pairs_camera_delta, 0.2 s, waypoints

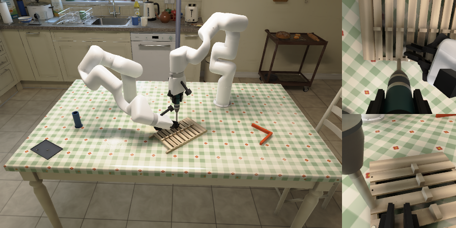R 22 62 1404, 77 20 60, 44 51 -74, 11. L 34 -89 1356, 1 82 57, -76 38 -53, 34. Camera 891, 1 -82 -57

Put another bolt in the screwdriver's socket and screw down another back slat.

R: position x=-1 y=+2 z=+2 rotation rx=+0.1 ry=-0.1 rz=+0.2 | L: position x=+0 y=+2 z=+2 rotation rx=-0.3 ry=-0.1 rz=+0.2 grip=-34
